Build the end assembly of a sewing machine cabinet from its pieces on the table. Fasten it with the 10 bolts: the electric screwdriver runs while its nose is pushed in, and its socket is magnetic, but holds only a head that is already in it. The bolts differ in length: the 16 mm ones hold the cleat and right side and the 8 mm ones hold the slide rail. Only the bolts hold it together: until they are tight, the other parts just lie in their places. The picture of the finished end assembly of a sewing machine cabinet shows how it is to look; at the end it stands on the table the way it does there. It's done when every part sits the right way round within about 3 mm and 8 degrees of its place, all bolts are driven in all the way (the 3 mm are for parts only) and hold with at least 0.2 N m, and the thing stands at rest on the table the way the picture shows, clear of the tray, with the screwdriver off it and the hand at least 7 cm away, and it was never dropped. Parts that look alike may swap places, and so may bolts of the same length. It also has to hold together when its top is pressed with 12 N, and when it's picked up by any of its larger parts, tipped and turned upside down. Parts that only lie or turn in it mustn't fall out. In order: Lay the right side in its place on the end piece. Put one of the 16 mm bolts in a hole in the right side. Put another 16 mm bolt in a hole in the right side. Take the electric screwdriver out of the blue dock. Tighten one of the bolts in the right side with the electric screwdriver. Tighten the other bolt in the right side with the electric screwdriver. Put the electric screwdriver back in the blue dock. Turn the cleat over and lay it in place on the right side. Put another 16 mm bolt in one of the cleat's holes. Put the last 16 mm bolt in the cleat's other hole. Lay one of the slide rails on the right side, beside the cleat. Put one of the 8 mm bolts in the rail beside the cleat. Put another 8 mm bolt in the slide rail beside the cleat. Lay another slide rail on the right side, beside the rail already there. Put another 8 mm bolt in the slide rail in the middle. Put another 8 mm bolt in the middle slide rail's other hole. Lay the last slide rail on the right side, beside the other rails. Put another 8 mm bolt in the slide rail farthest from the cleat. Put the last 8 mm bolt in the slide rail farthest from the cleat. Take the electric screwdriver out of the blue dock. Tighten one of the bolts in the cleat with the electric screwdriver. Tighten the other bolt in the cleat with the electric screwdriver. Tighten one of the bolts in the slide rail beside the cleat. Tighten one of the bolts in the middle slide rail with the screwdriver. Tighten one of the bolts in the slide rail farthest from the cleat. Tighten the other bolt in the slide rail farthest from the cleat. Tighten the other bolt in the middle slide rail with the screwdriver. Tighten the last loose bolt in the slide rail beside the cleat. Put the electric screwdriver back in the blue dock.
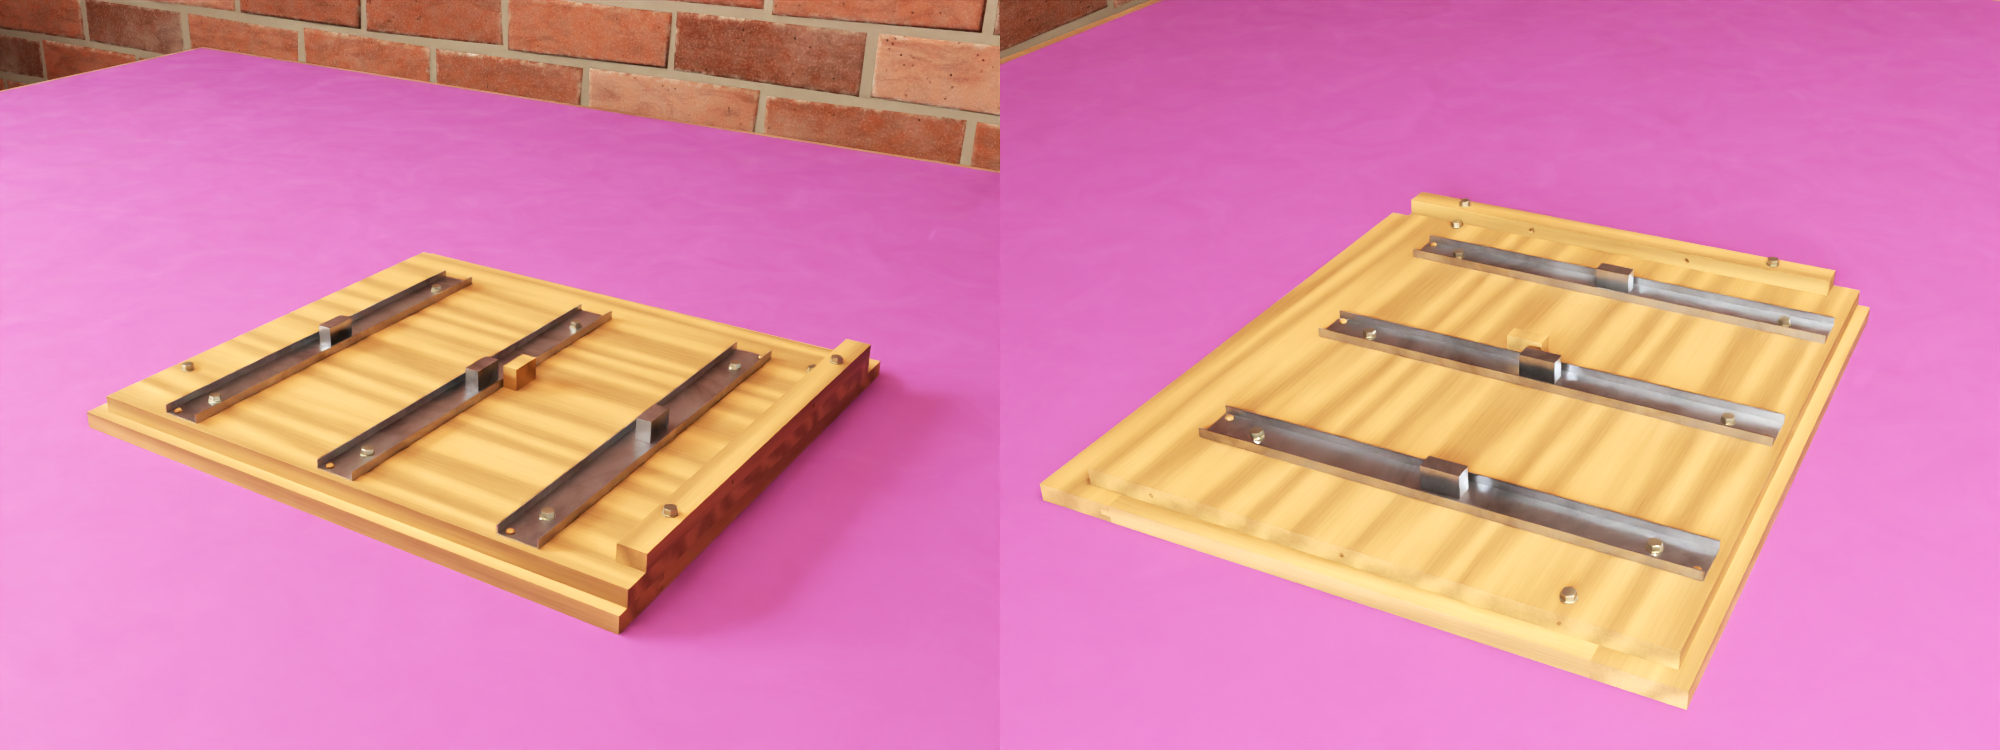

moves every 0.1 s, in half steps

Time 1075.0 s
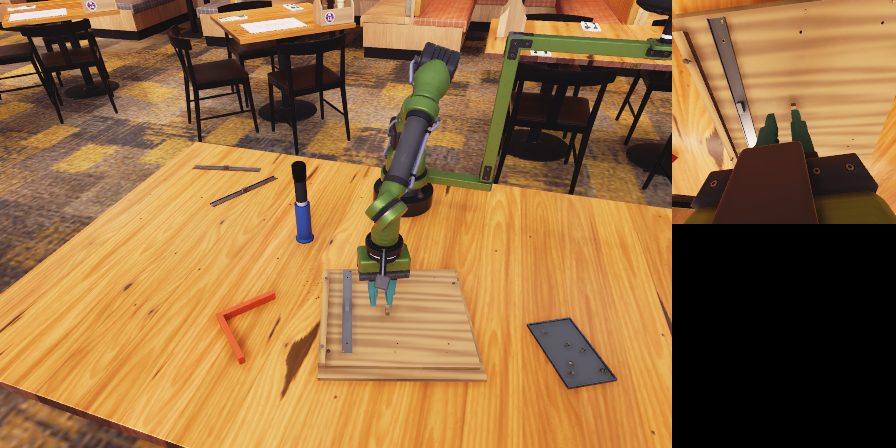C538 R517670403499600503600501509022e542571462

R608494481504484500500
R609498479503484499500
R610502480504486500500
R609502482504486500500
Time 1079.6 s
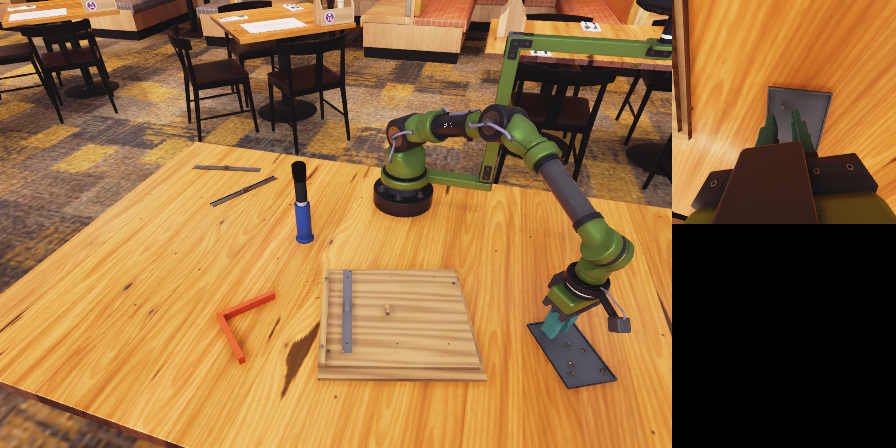C538 R598676388494599510590501544022e576597453

R502510501500490500500
R502518501500484500500
R502522501500482500500
R502522501500486500500
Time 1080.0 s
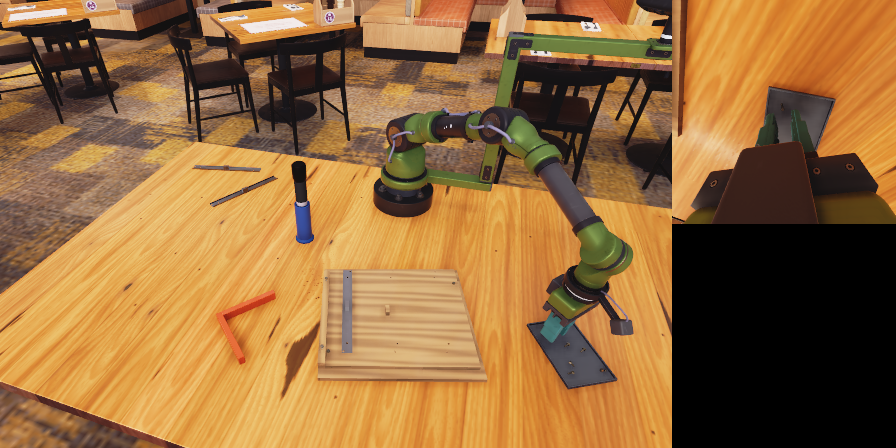C538 R599679388493599510585501553022e577598452

R502520501
R500514500
hold
R500502500
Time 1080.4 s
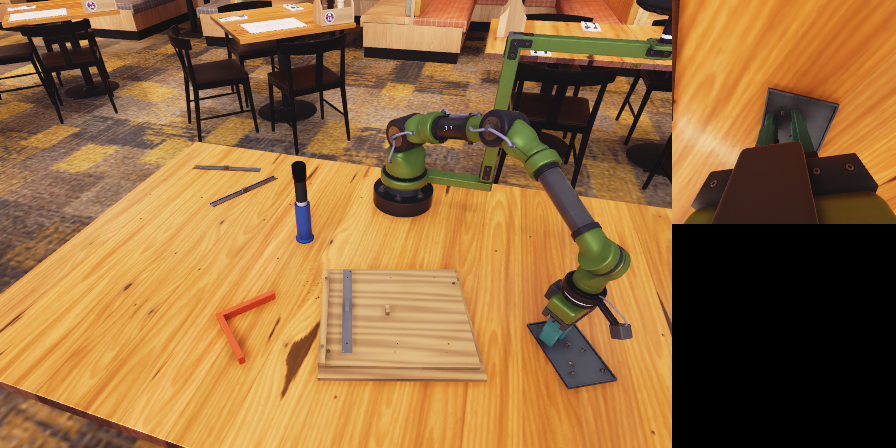C538 R599682389493599509583501555022e577599452

R500502500500500500478
hold
hold
hold
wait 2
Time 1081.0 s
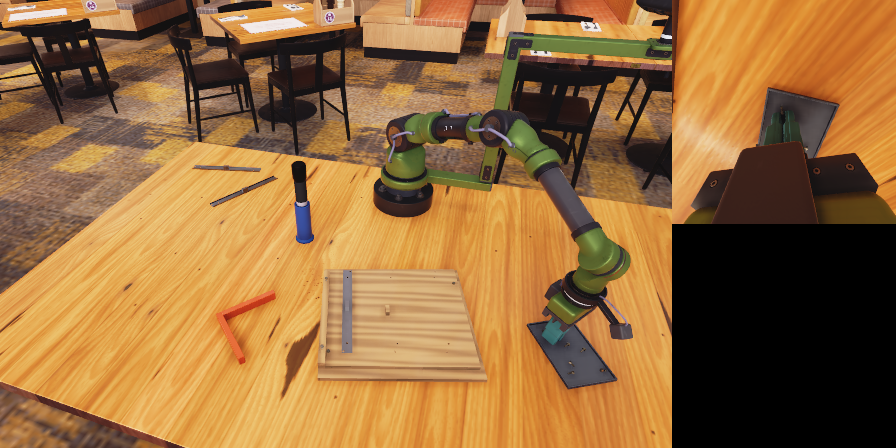C538 R599682388493599509583501555006e577599452

hold
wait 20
R500500500
R500496500
R496488500501498498500
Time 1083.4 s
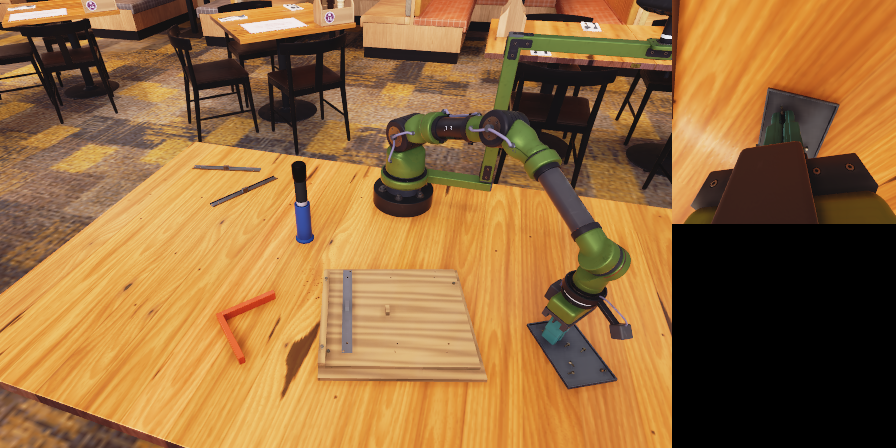C538 R599682389493599510583501555006e577599452

R491476499
R476470498506496494500
R456468496511492488500
R433470496516486479500
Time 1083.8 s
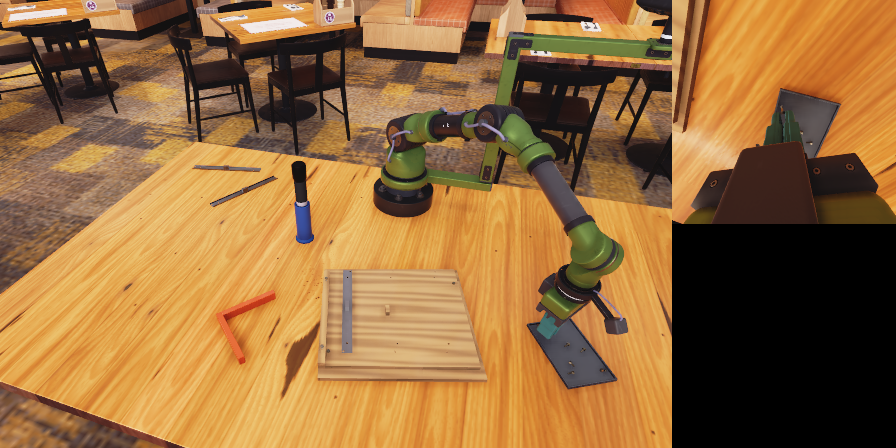C538 R594676388497599513581494558006e572596451

R414474497518482473500
R404478495516482468500
R401482496515482462500
R401484496510482459500
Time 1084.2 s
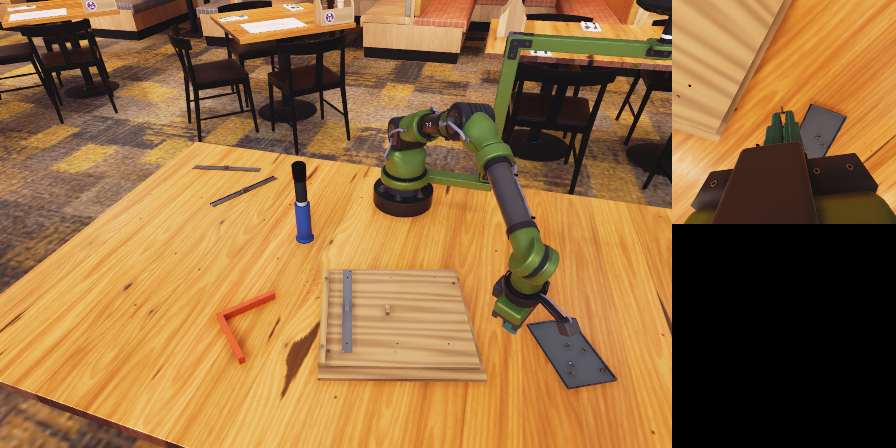C538 R574671387517595526569470566006e555593446

R401484496503482458500
R402484494497484457500
R402486494494486455500
R402490494487488454500
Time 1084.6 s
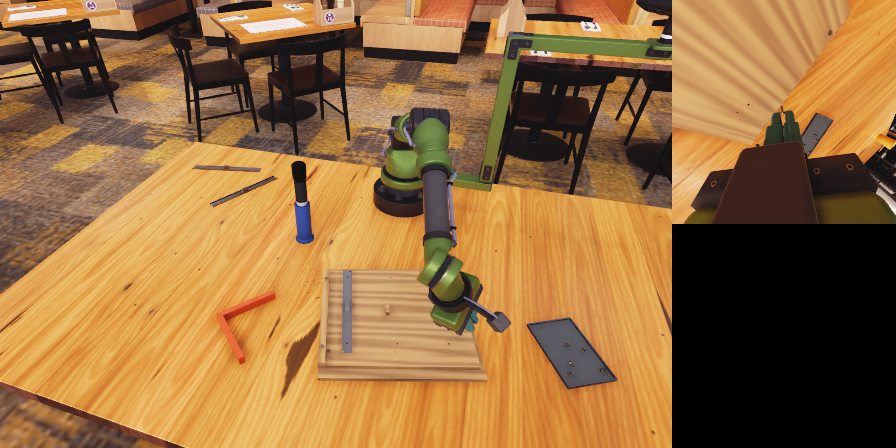C538 R553668386543586528548452574006e535594443

R402492494481490452500
R400494493476492454500
R400498493470494455500
R400500493462498457500
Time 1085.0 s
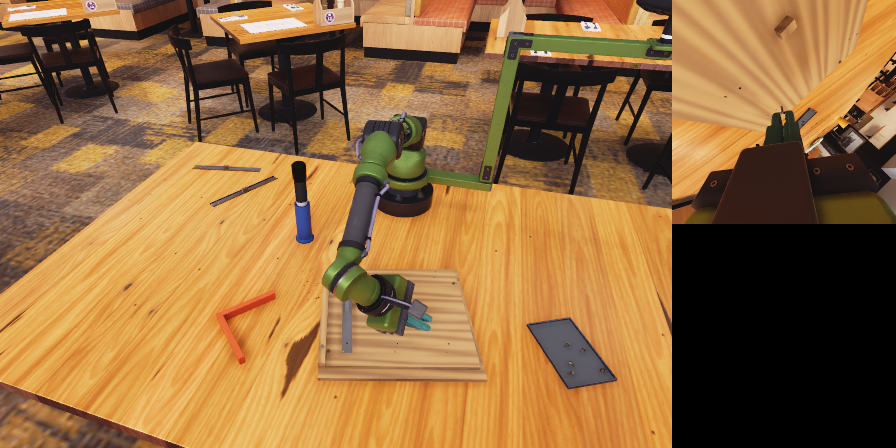C538 R532666385569571518526453584006e514601445

R400500493457502459500
R402502494455504462500
R405504494450506467500
R413510494453506473500
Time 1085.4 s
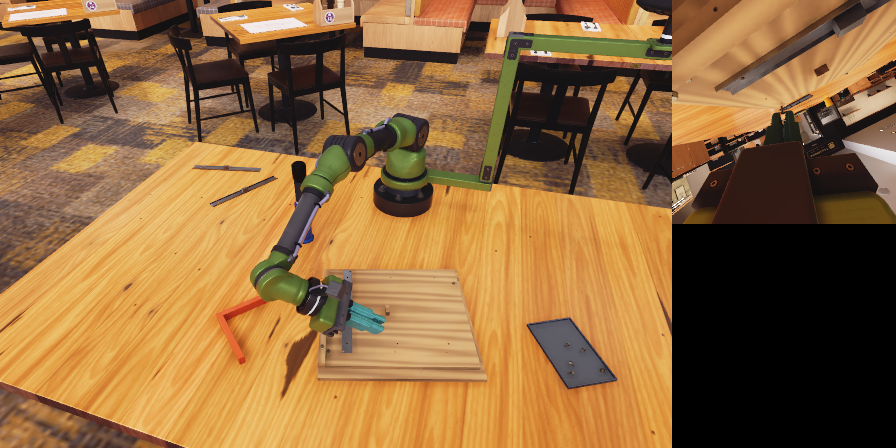C538 R511667384586551495518478596006e495612451

R428514498459508479500
R450520499471506486500
R471522497482504492500
R489520498
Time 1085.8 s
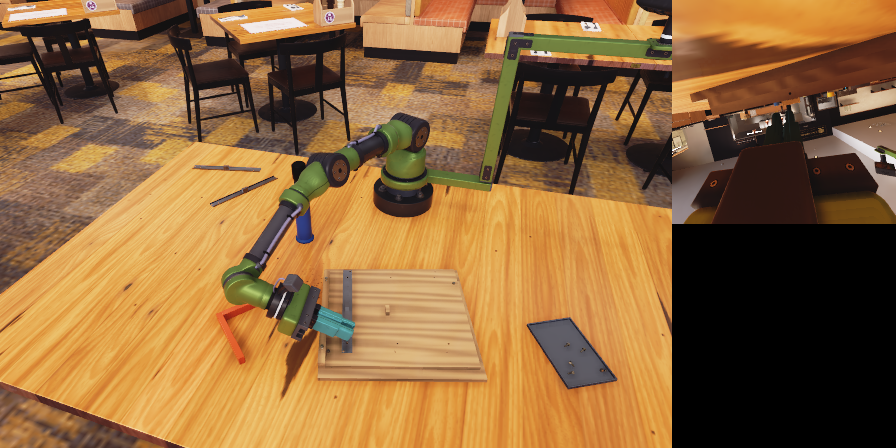C538 R499670383591538482521498598006e488623455

R496512500
R500506500500500500500
hold
R500500500
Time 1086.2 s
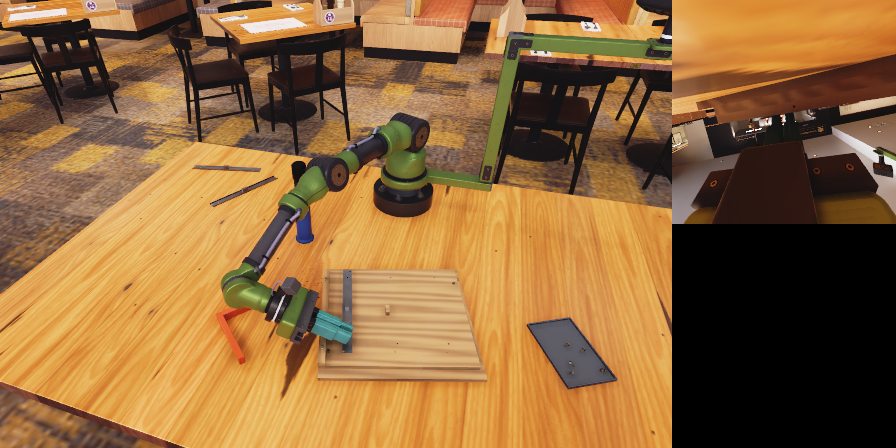C538 R499672383591537481521498598006e488625455

hold
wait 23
R500504500
R500506500
R500506500
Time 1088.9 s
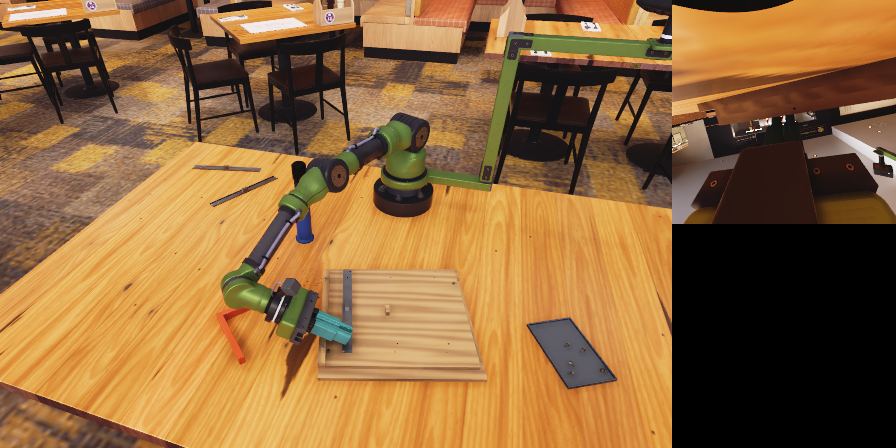C538 R499673383591538481521498598006e488626455

R500504500
R500504500
R500504500
hold
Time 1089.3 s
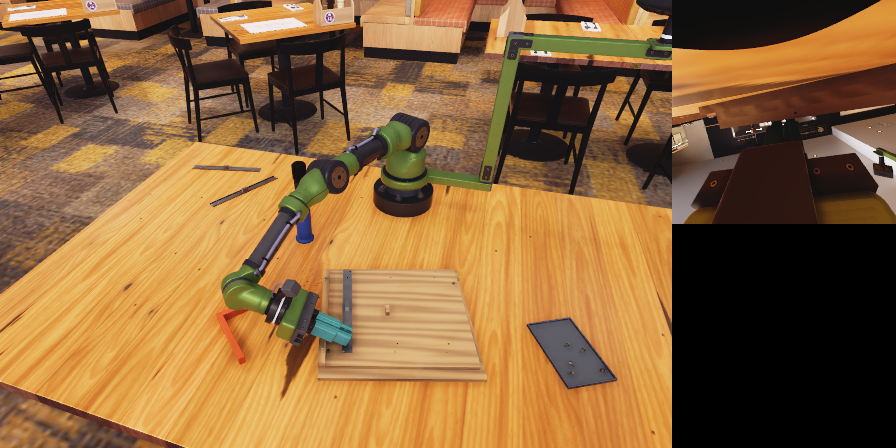C538 R499673383591538481521498598006e488626455

R500502500
hold
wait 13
R500502500
R499504502
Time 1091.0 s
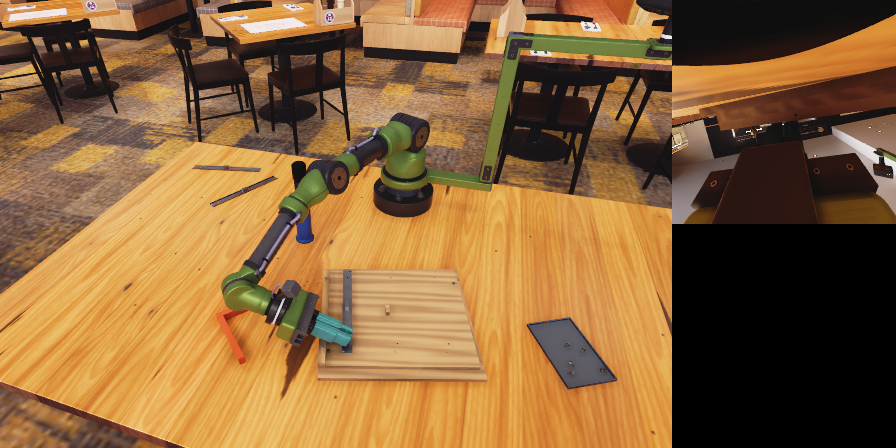C538 R499674383591538481521498598006e488627455

hold
R499502502
R500502500
R500502500
hold
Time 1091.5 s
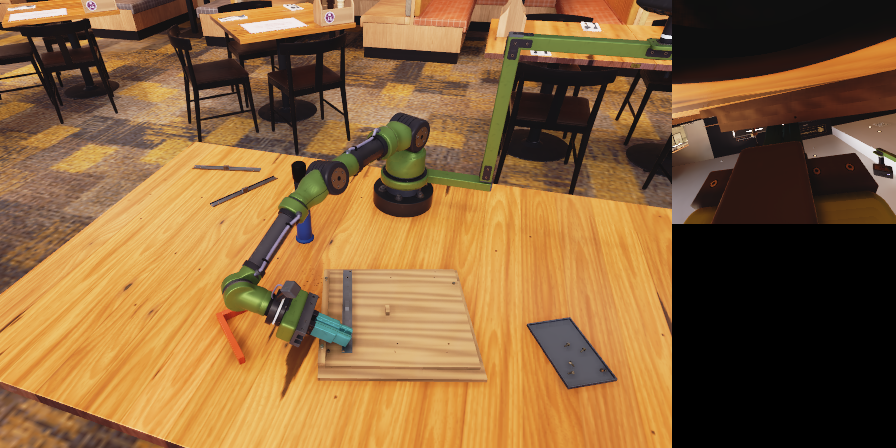C538 R499674384591537481521498598006e488627455

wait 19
R500498500
R500496500
hold
R501500498
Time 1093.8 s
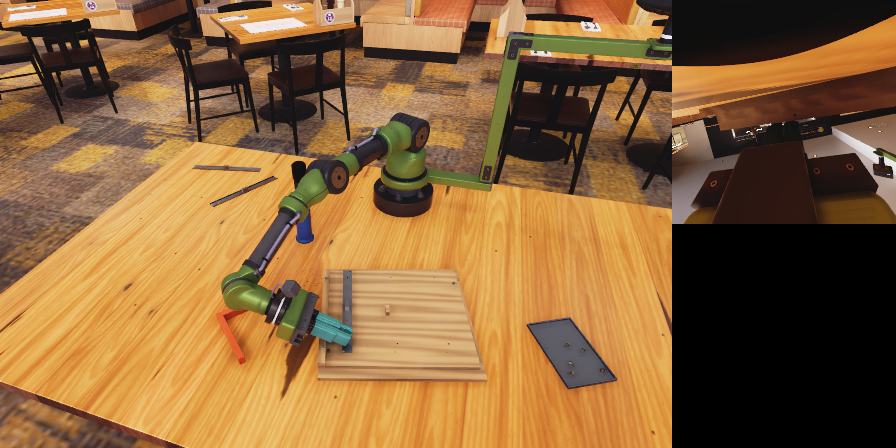C538 R499674384591538481521498598006e488627455

R501502498
R501504498
R500504500
hold
hold
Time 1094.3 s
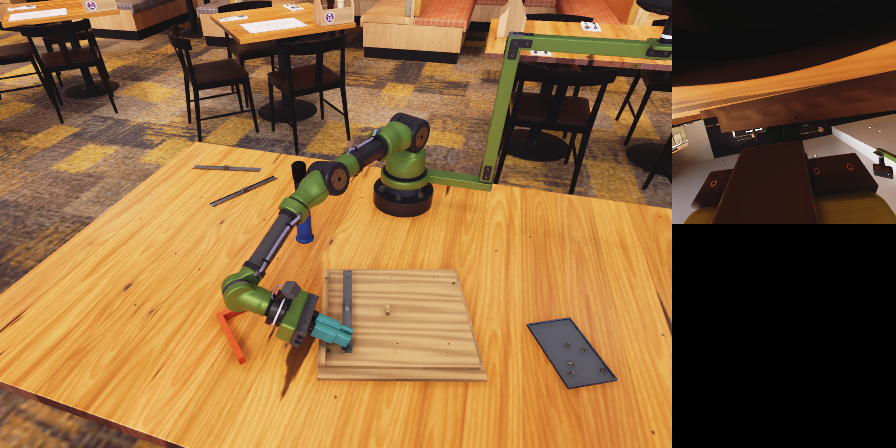C538 R499674383591537481521499598006e488627454

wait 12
R500502500500500500516
hold
hold
hold
hold
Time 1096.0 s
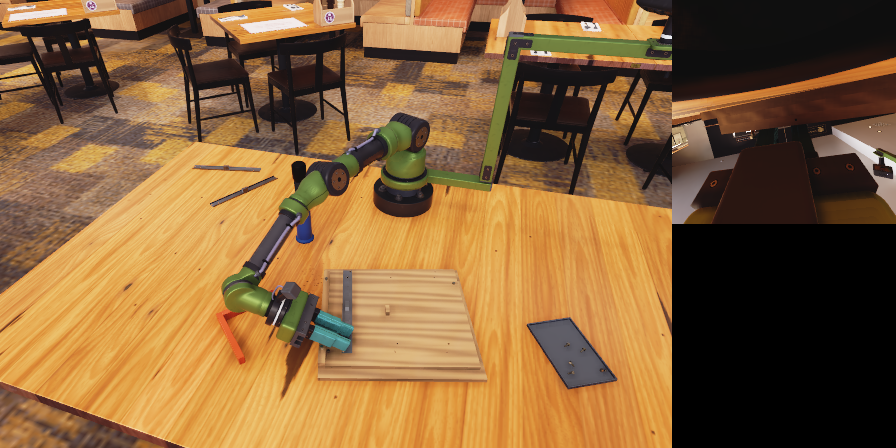C538 R499675383591537481521498598022e488628454

hold
hold
hold
hold
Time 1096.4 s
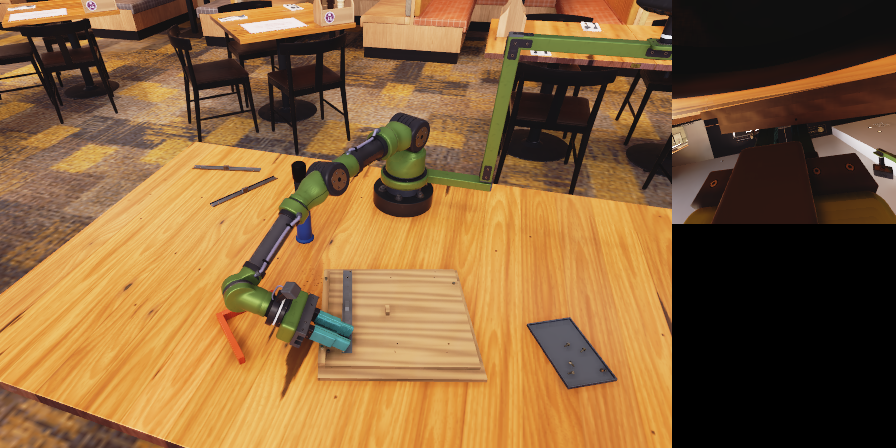C538 R499675383591537481521498598022e488628454

hold
hold
hold
hold
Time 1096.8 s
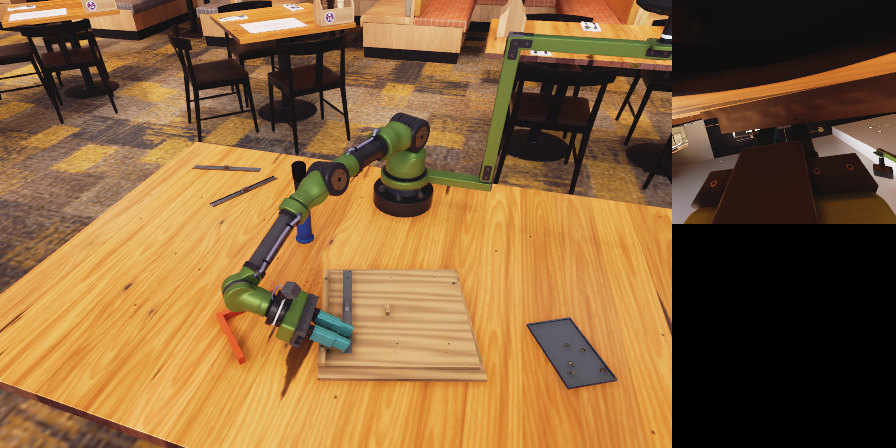C538 R499675383591537481521499598022e488628454

hold
hold
hold
hold
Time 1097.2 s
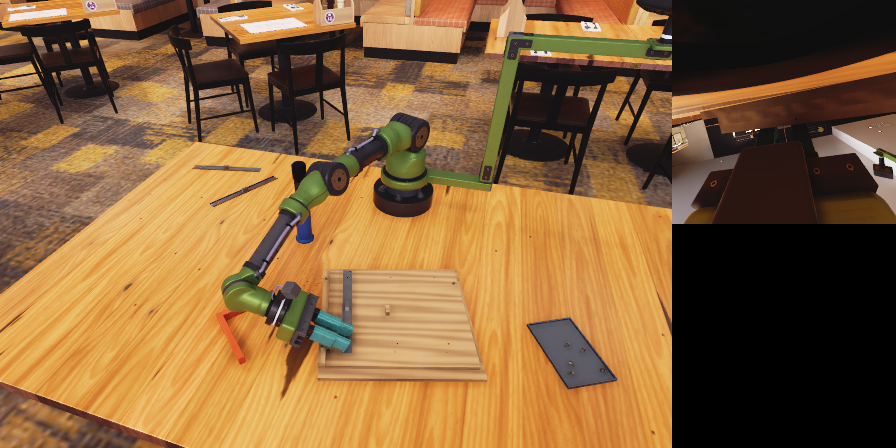C538 R499675383591537481521499598022e488628454

hold
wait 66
R502498501
R502494501
R503484499499498502500
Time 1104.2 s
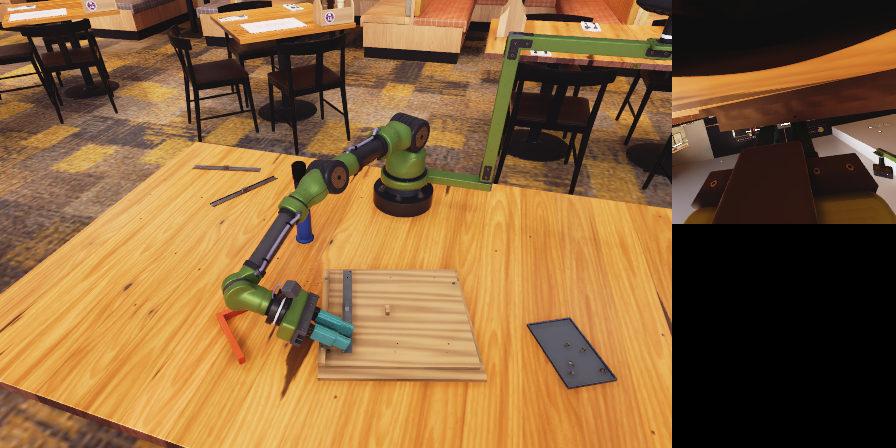C538 R499674383591538481521499598022e488626455

R508478498498496503500
R524474498495488509500
R542476499491480516500
R562482496484470523500
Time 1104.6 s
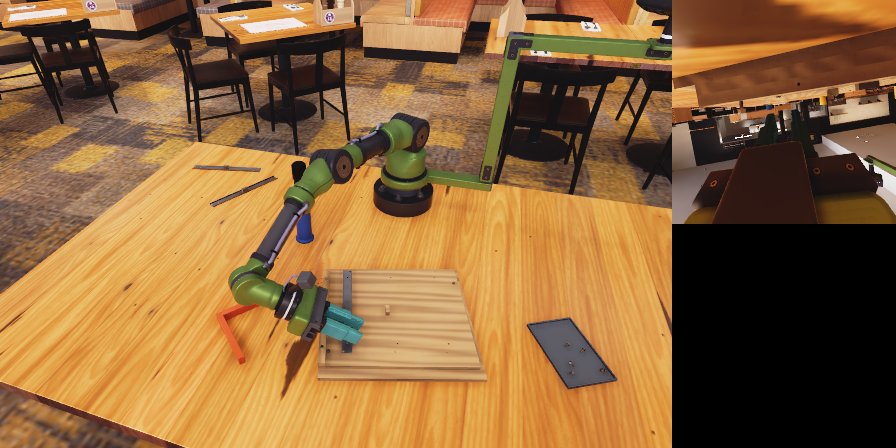C538 R505669383589545489510505599022e490619453

R577488494480460530500
R586492494477456533500
R586494494475454532500e552450482
R586496494476454530500
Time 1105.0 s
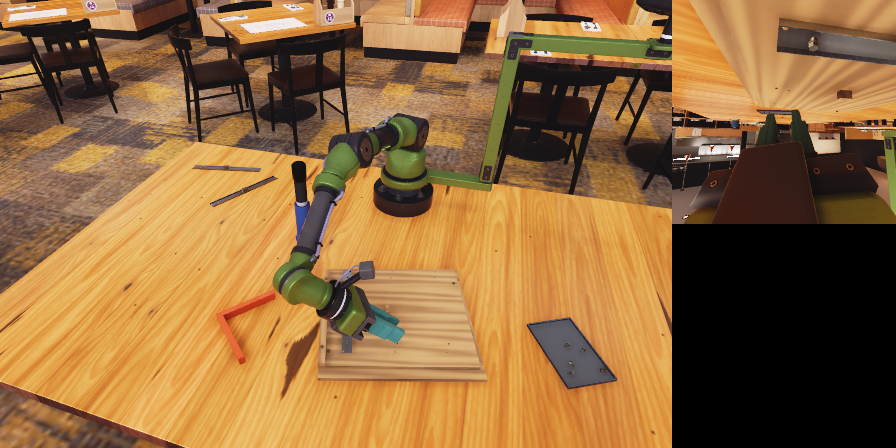C538 R523667382577564506475521595022e500608449

R585498493475452527500
R585500493473452526500
R583502492474452525500
R583502492473450524500
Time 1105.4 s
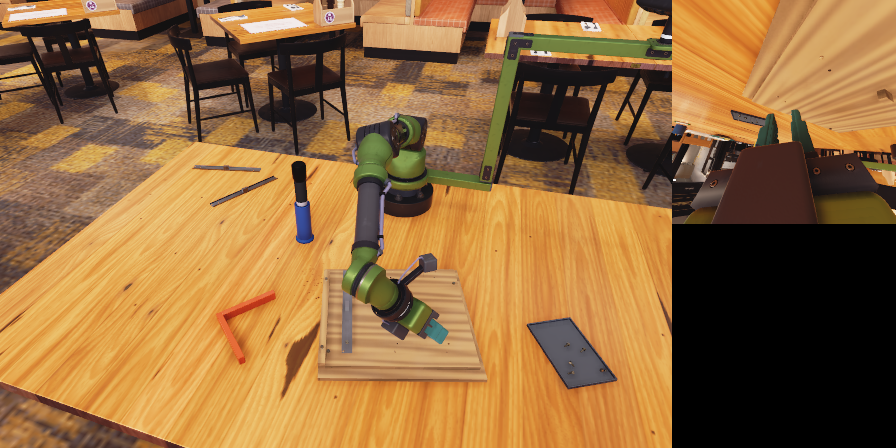C538 R541668380559579517440529574022e514601445

R582502494474450522500
R581504496473450519500
R579506495473450519500
R579508495473448519500
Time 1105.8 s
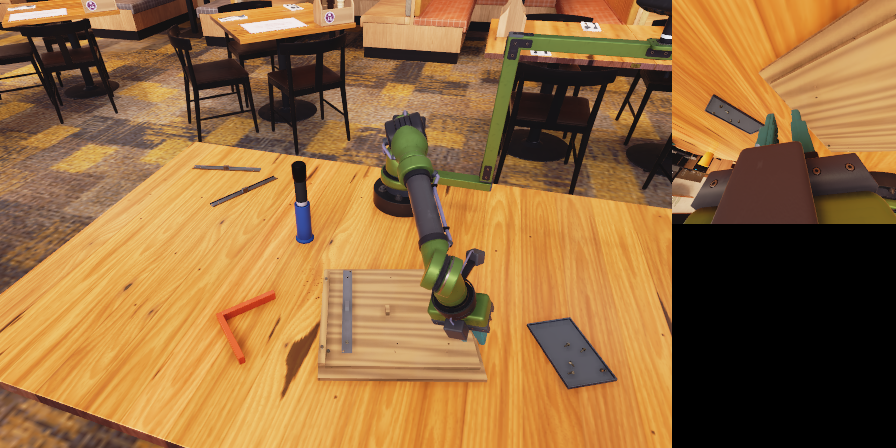C538 R558669379539590519413529540022e527597443

R577508494474448517500
R576510495473448515500
R576512495473448515500
R576512495474448513500
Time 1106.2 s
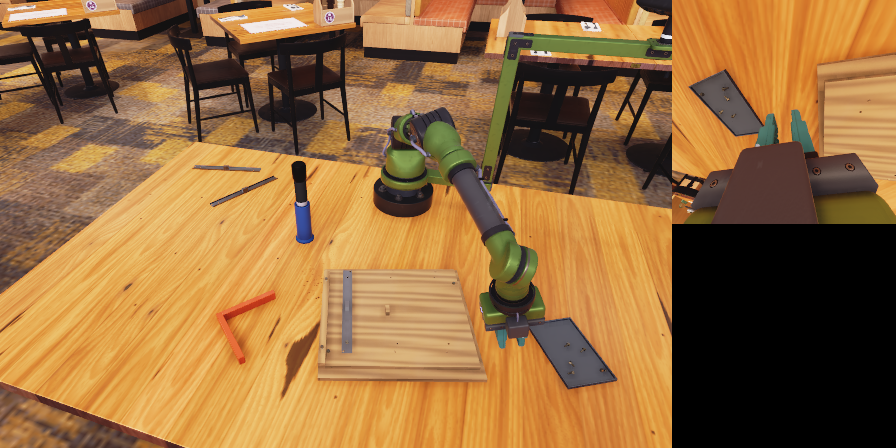C538 R575671378522597512402522498022e540595443

R577512494474446513500
R576514493474446513500
R576516493473448510500
R568514493476452509500
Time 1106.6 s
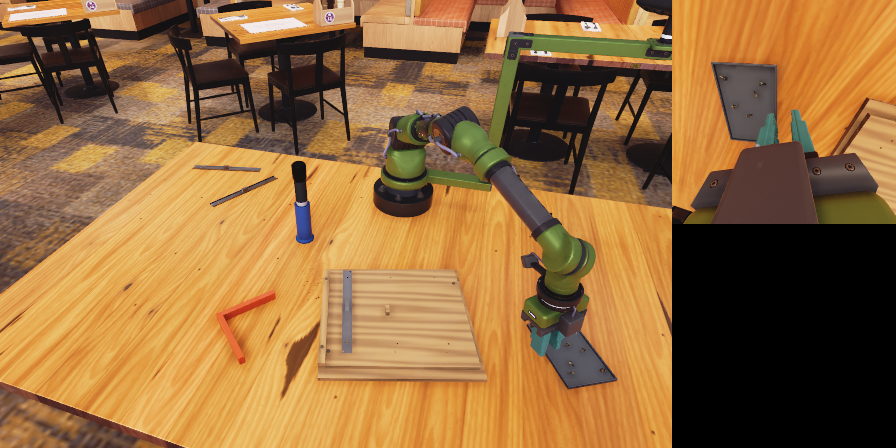C538 R591674377511599500410510458022e551596444

R561512494479456509500
R546510496484466507500
R531506499489478503500
R514504499495490501500
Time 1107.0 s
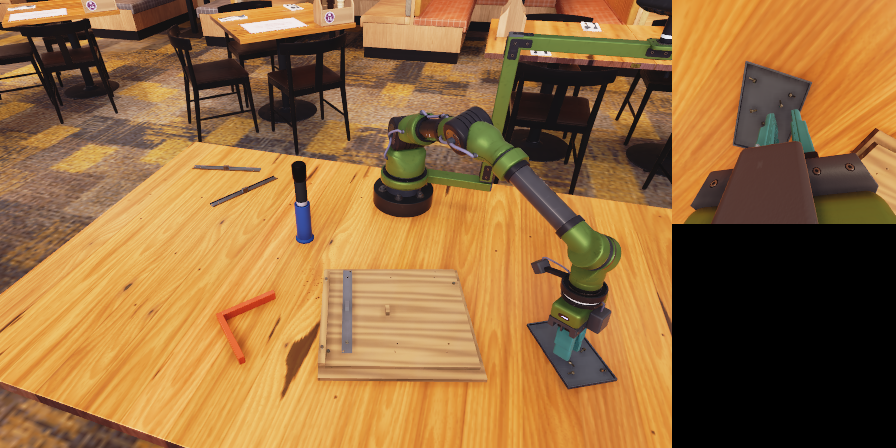C538 R599676376508599491421501438022e557596445

hold
hold
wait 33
R500500500500500500490
R500504500
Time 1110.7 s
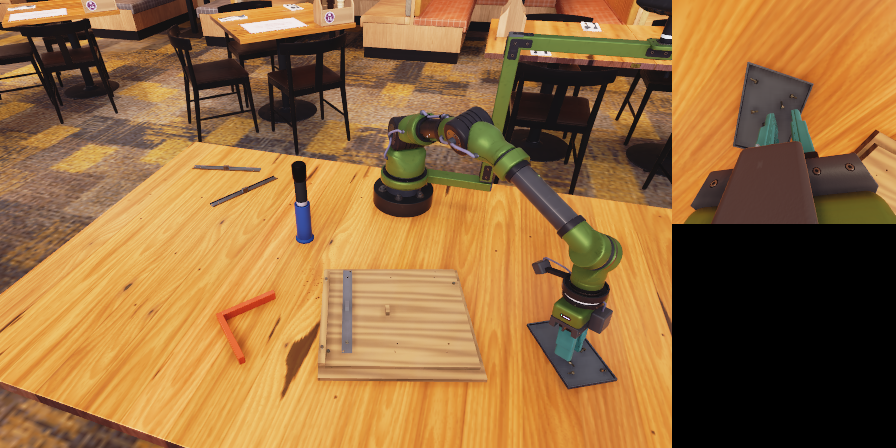C538 R600676376507599491421500438022e558596445

R500508500
R502514501
R500516500
R500518500
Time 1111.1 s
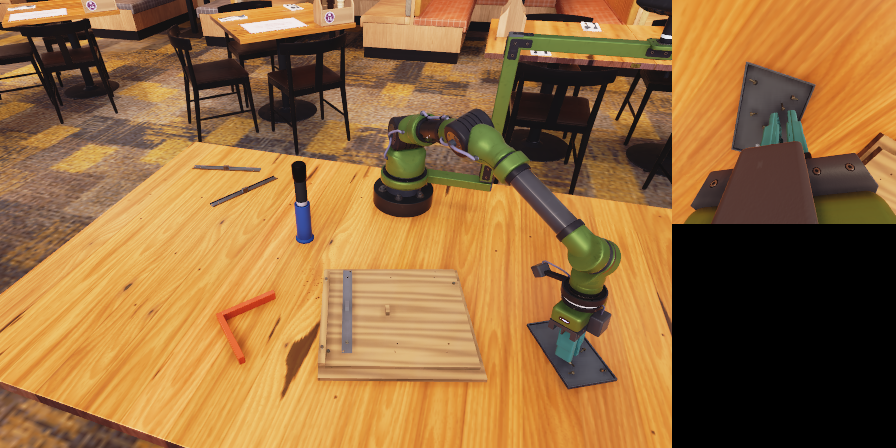C538 R600679376507599491421500438012e558598444

R500518500
R502516501
R500512500
R500506500
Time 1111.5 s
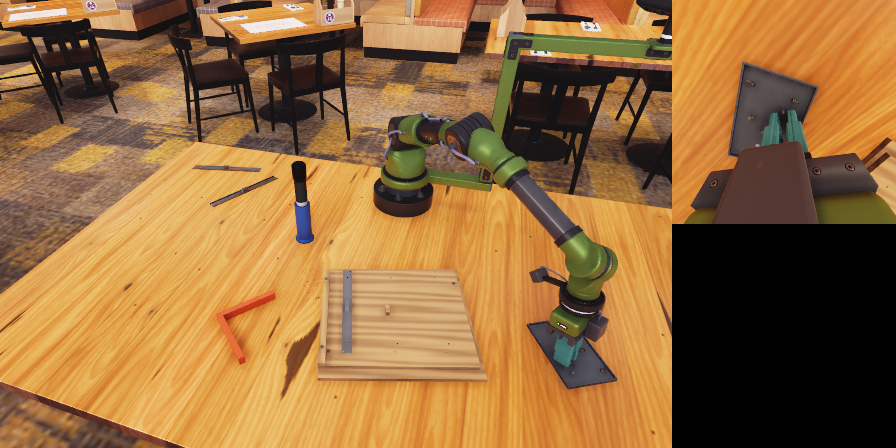C538 R600682376507599491421500438012e558599444

R500502500
R500502500500500500488
hold
hold
hold
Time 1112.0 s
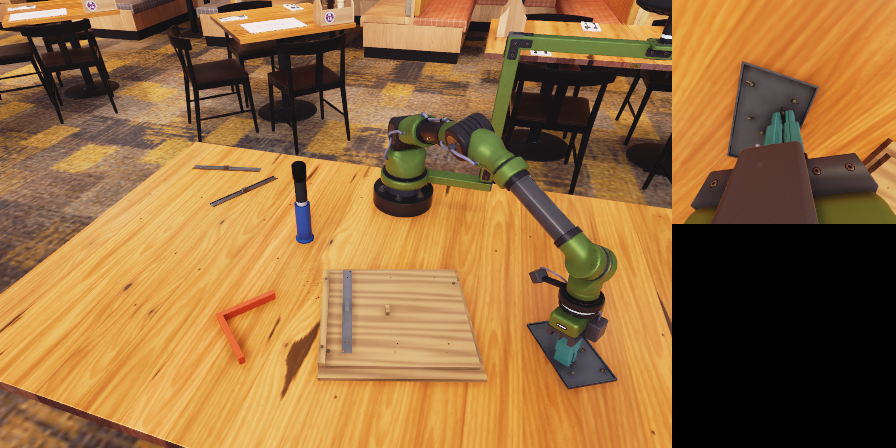C538 R600682376507599491421500438006e558599444

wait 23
R500498500
R500494500
R496484502499500502500
R490476506500498504500
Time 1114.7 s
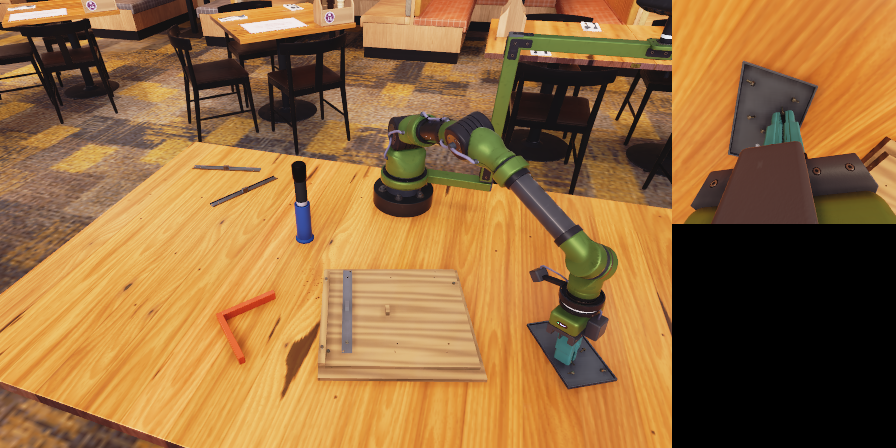C538 R599681376507599491421500438006e558598444

R471470514502492513500
R449468524503488523500
R427470539506482534500e492454523
R409474549507478541500
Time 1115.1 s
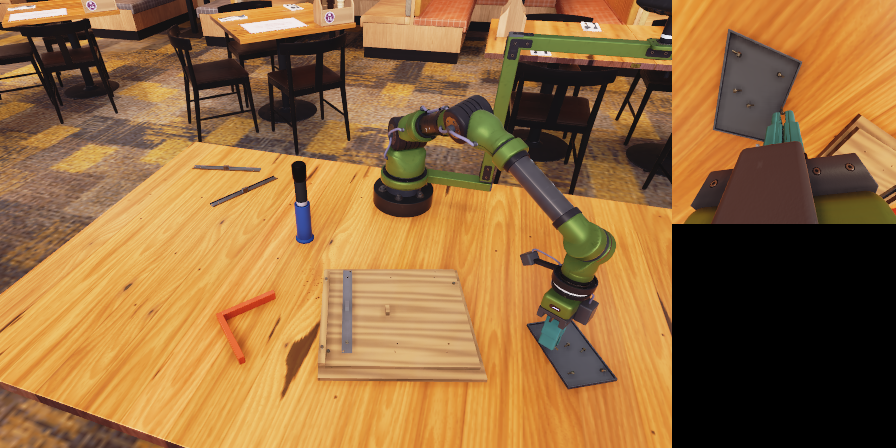C538 R590674381493599493428490432006e557590448

R397476554508476546500
R395478555510476547500
R395482555511478545500
R395486555514478545500
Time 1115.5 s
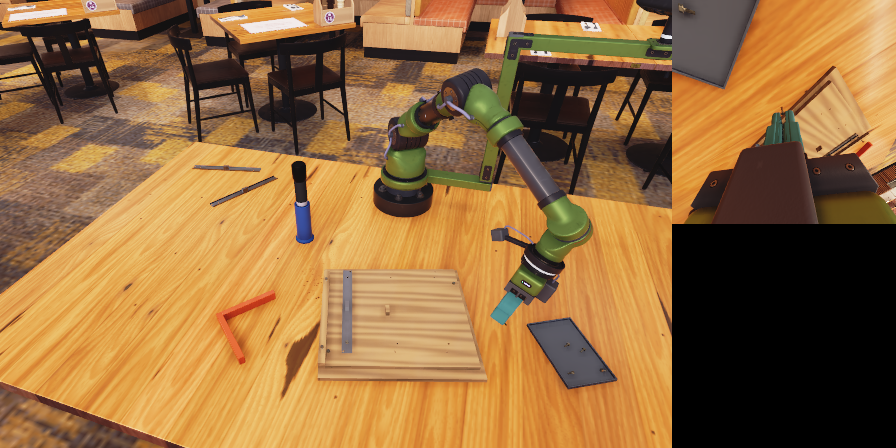C538 R568670393462592495447474420006e556580455

R395486555515478543500
R394488557516480541500
R395490555518482540500
R396494553519482539500
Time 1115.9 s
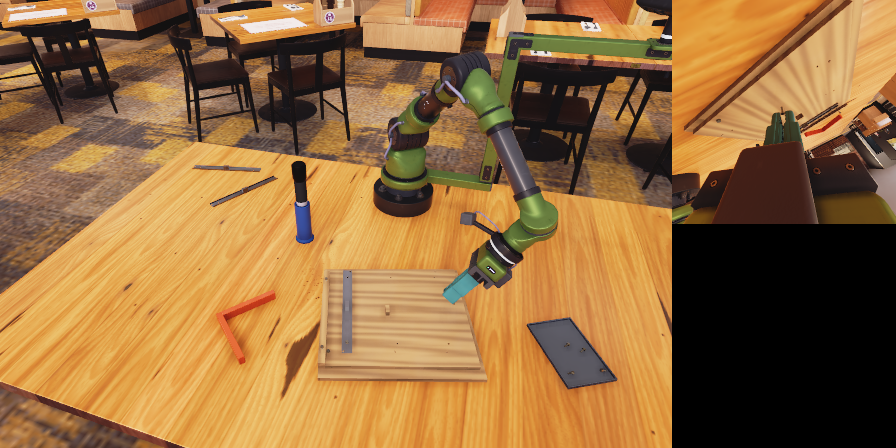C538 R545667404437578497468471410006e556574461

R398496552520484537500
R398498552521484535500e492492507
R398498552522486534500
R400498553522488531500
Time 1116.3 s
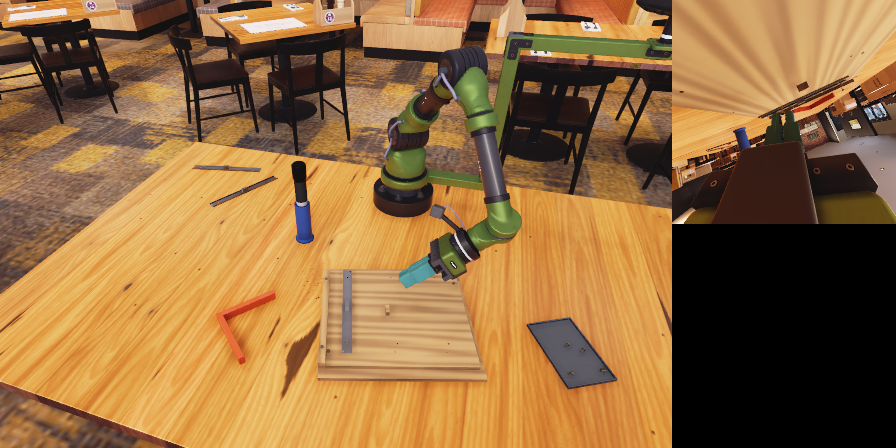C538 R523666415420560499486479403006e554572463

R403500553523490529500
R404504551524490527500
R414510545523492525500
R429516535519494520500
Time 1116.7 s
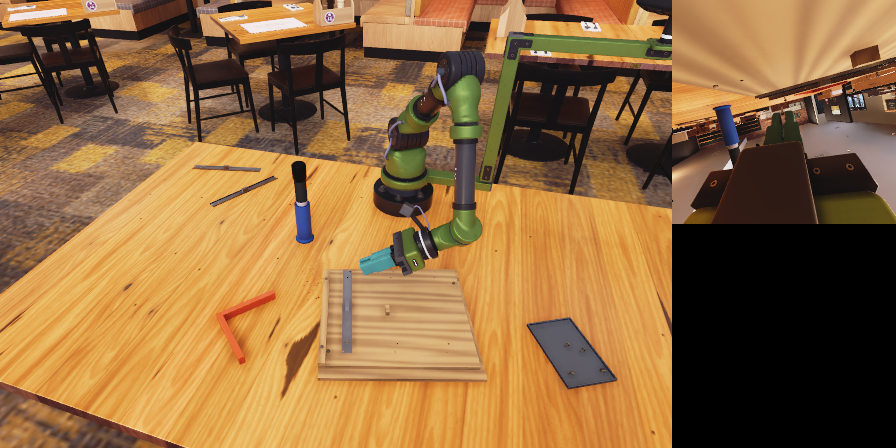C538 R503667426410543501496494400006e553573460

R452522523512496511500
R473524515508498507500
R489518507
R497510501
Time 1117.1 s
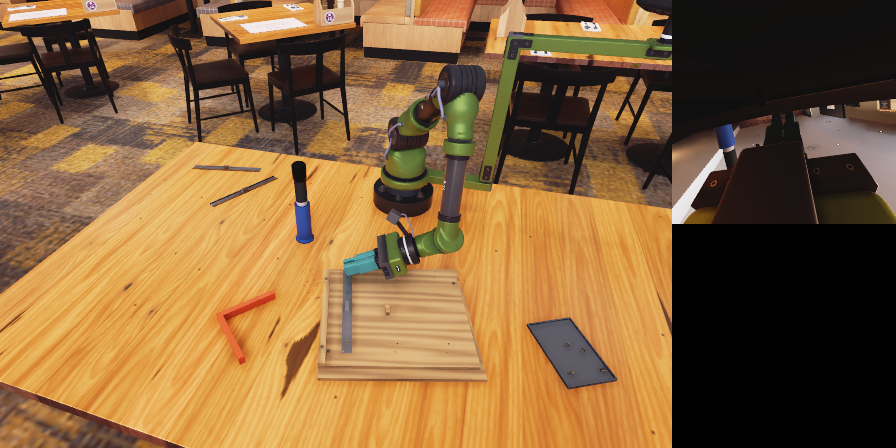C538 R496672430407536502498500400006e553578456

hold
hold
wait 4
R500502500
hold
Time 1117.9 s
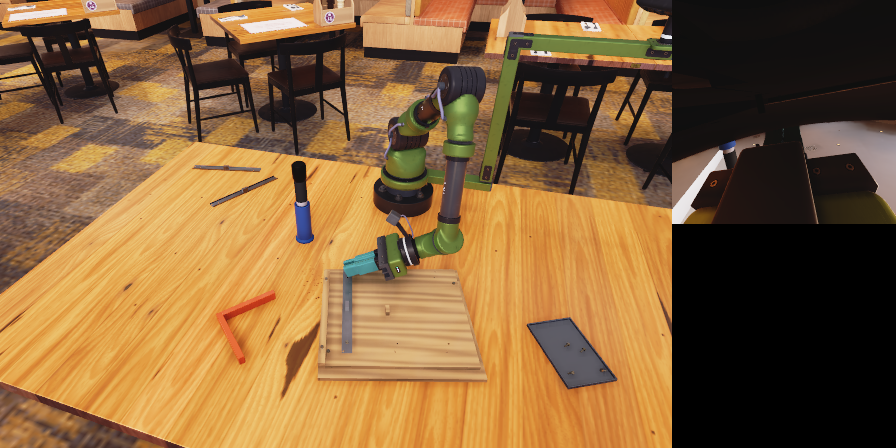C538 R496672430407537502498500400006e553578456

R500500500
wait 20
R500502500
R500506500
R500506500
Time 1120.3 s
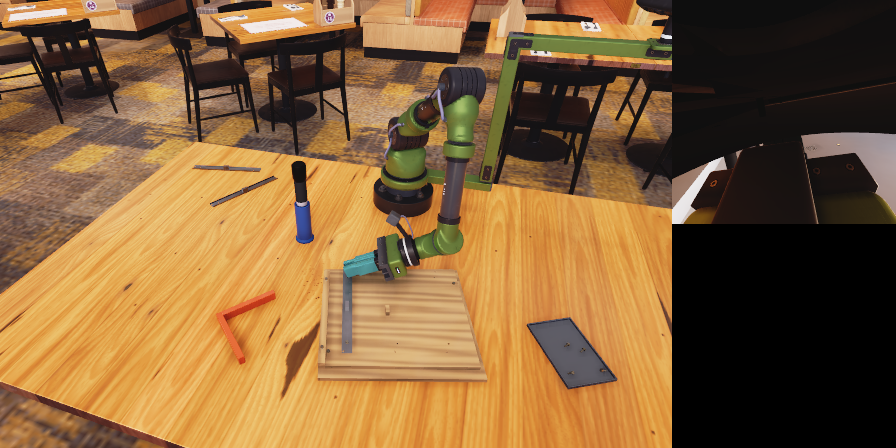C538 R496673430407537502498500400006e553579455

R500504500
R500504500
R500504500
hold
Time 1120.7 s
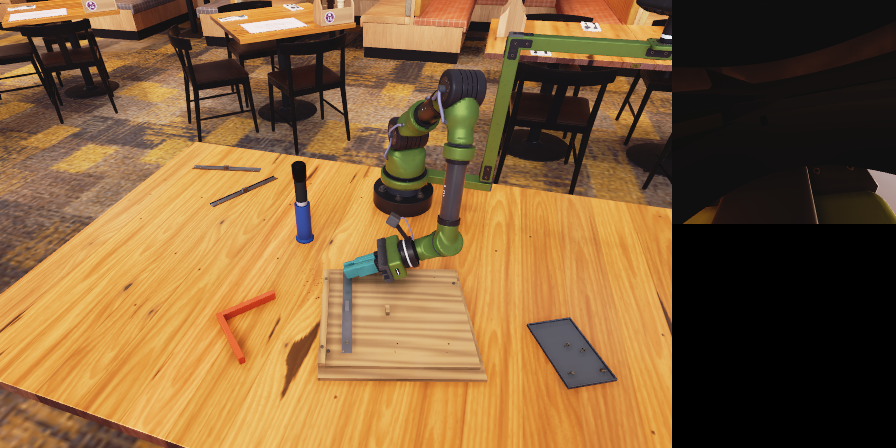C538 R496674430407537502498500400006e554580455

R500502500
hold
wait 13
R500502500
hold
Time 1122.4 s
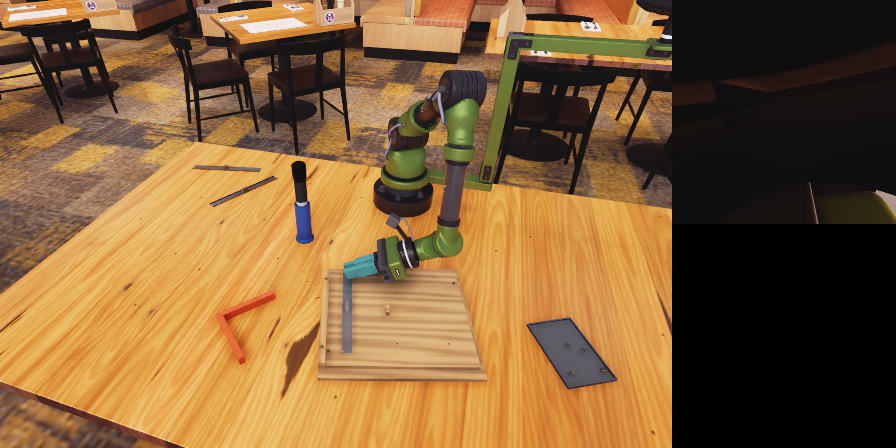C538 R496674430407537502498500400006e554580455

R500502500
R500502500
R500504500
hold
R501502498
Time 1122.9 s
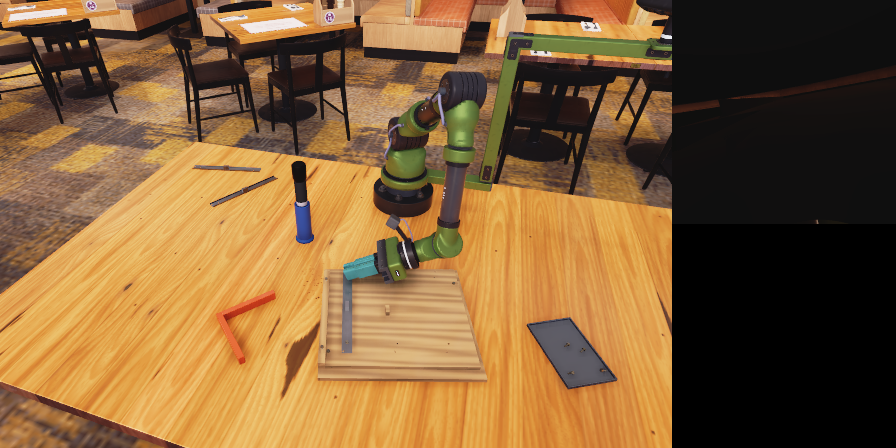C538 R496675430407537502498500400006e554580454

hold
hold
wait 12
R500502500498500499516
hold
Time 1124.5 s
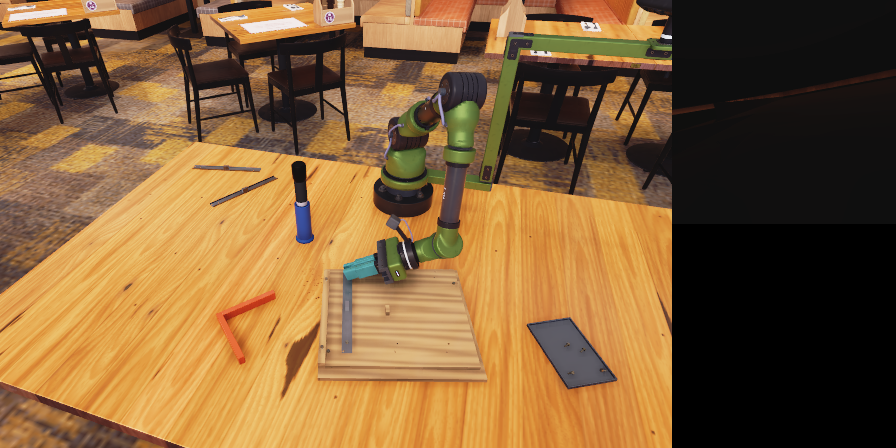C538 R496675430407536502497500400006e554581454

hold
R500500500
hold
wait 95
R500498500
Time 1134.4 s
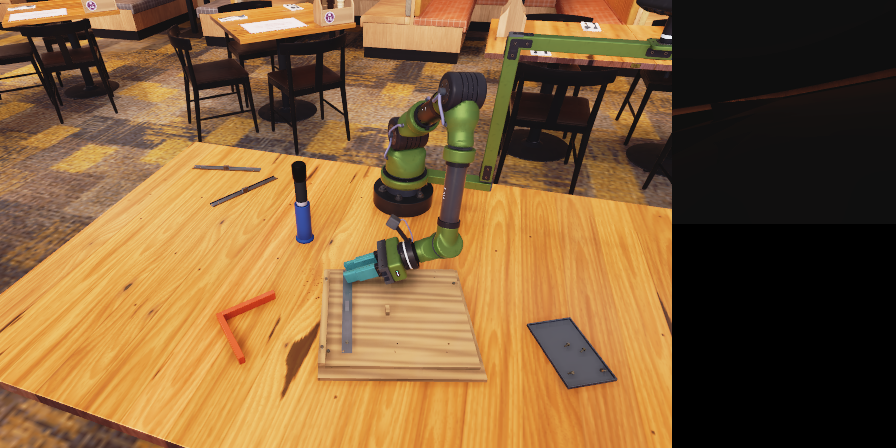C538 R496675429407537502498499400022e554580454

R500494500
R497488501
R496478500500500500508
R480472498
